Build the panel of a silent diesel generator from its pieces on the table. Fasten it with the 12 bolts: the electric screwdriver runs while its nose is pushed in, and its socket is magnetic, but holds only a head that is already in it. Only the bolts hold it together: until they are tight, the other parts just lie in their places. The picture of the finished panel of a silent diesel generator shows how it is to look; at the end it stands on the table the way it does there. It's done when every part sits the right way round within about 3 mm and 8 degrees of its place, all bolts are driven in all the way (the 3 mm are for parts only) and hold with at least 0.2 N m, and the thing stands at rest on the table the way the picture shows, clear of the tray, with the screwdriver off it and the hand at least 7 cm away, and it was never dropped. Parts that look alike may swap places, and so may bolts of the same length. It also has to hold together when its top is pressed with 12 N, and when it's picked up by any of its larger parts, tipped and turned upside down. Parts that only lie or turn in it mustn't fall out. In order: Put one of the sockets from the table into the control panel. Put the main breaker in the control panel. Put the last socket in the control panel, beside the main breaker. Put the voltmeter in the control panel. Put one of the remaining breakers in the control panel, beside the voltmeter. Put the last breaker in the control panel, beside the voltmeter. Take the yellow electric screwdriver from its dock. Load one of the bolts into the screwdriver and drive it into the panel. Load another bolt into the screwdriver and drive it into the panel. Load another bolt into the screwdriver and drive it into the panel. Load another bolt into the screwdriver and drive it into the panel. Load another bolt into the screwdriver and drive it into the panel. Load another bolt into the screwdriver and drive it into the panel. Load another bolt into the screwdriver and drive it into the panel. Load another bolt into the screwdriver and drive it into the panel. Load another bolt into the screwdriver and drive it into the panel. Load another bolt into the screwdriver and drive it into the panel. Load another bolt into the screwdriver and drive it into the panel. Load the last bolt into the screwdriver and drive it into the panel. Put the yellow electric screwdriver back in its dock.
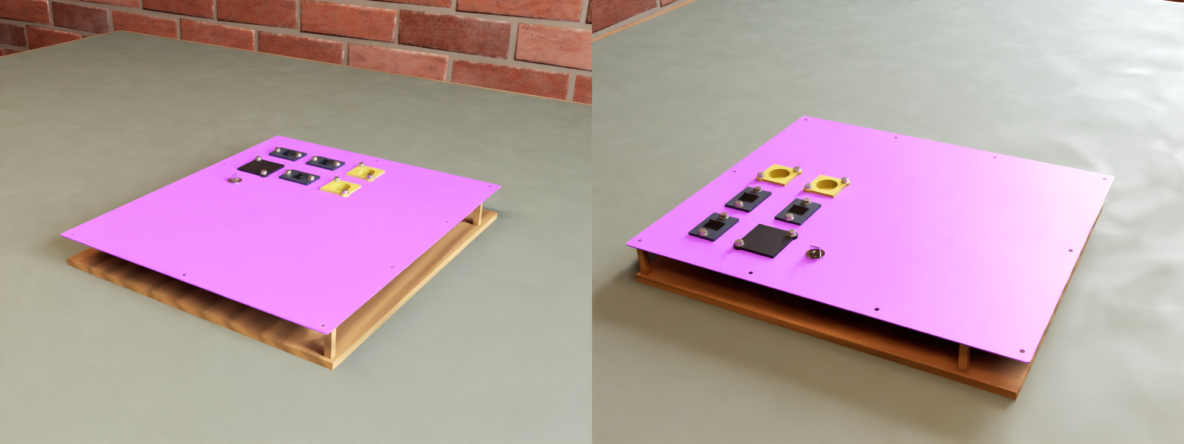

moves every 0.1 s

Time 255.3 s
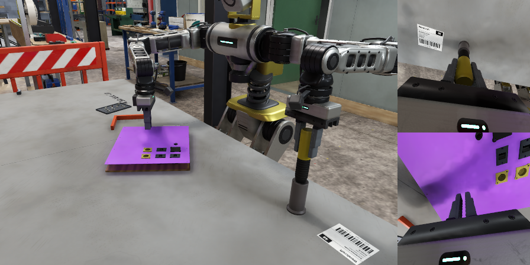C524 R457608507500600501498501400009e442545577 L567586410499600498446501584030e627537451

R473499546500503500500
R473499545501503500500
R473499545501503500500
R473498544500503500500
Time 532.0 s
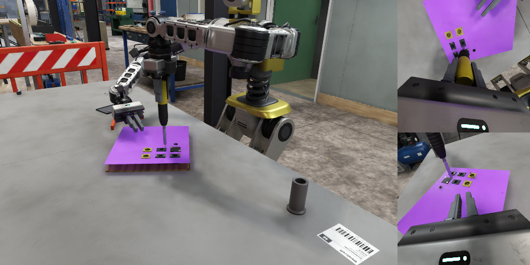C524 R451608499551537422416500445012e445562606 L476575480500600500546500589030e535527440

hold
hold
hold
hold
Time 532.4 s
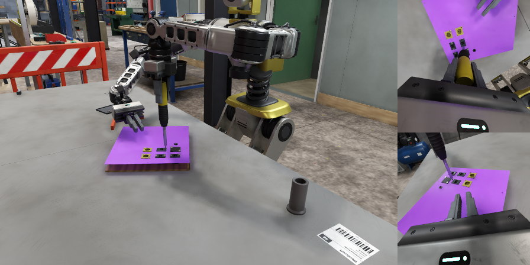C524 R451608499551537422416500445012e445562606 L476575480500600500545500589030e535527440

hold
hold
hold
hold
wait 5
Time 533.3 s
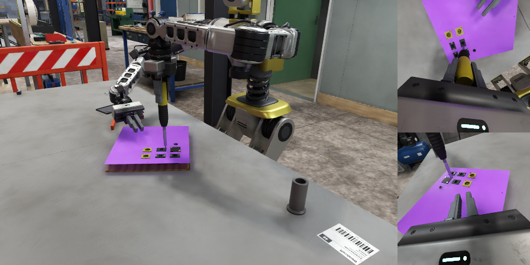C524 R451608499551537422416500445012e445562606 L476575480500600500545500589030e535527440

hold
hold
hold
hold
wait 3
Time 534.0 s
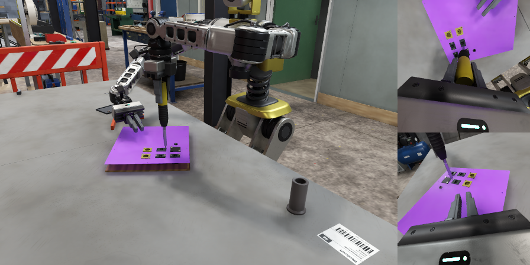C524 R451608499551537422416500445012e445562606 L476575480500600500545500589030e535527440

hold
hold
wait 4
R499500502501500500497
R497500506504501498500 L500500500
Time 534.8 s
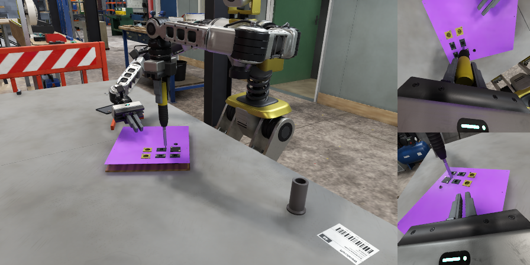C524 R451608500551538423416501445009e445562606 L476575480500600500545500589030e535527440

R493501514508501497500 L500501501
R486502525514502494500 L500501501
R480502536520503492500 L500501501
R477502545526504491500e493469513 L500501500
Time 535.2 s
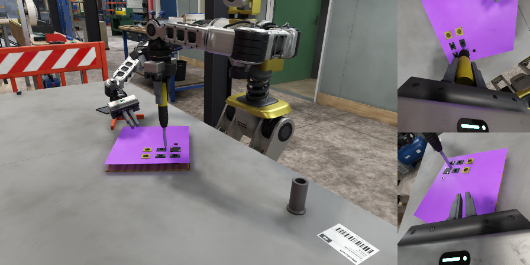C524 R445609512552550431415521451009e444555610 L476576480500600500545500589030e535527440

R475503550529506491500 L500501500
R474503552530508492500 L500501500
R473503552530509492500
R473502552530510494500 L499500500
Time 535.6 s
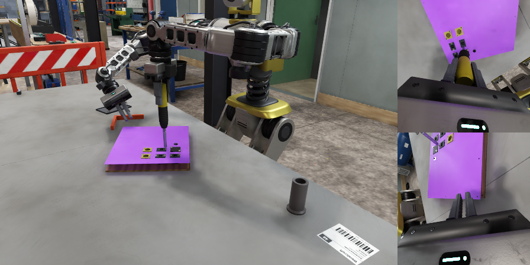C524 R434610534553569451415548477009e442544615 L475577480500600500545500589030e535528440

R473502552530510495500e498479504 L498500501
R472501552529511497500 L500500502e500497500
R471500552529513499500e500484501
R470500552529513501500 L501497500e502495498
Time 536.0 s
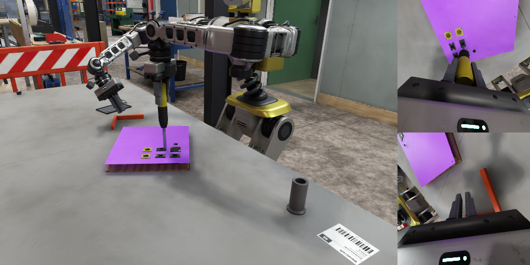C524 R422609556549583474417554515009e442535617 L475577481500600499545501589030e534526440

R471505553529514502500 L500500498
R470504551528515503500 L500500499501500500500
R471501551528515505500 L501498500
R471500551528515507500
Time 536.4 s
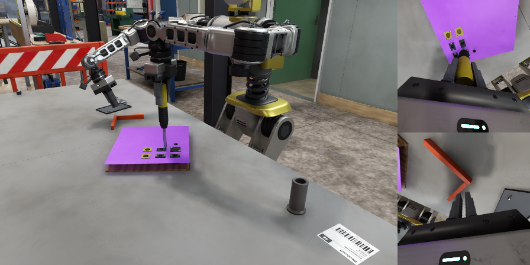C524 R411611576543590497421539548009e441533616 L476577480500600500545500589030e535527440

R472501550526515508500
R473503546524514509500e499503496 L499500501
R477507539520512509500 L500501501e500500501
R483511529515508507500
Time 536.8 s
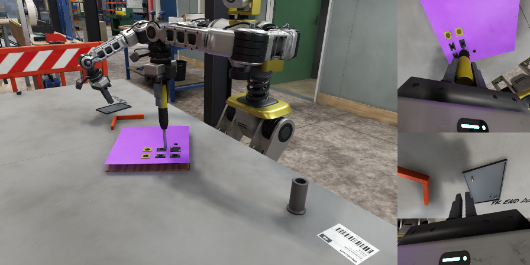C524 R400613597533592522433507574009e441534615 L475578480500600500545500589030e535528440

R489512518509505505500
R496512508504502503500
R499509503
R500504500
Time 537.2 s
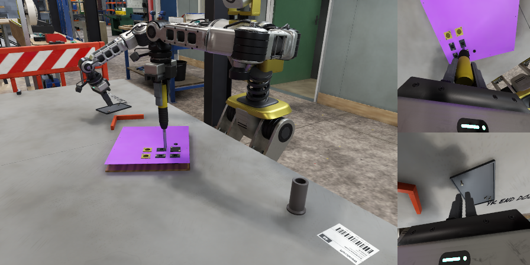C524 R398617600531591527435500576009e440536613 L476577480500600500545500589030e535527440

R500501499500500500500
L500499500501500500500
hold
hold
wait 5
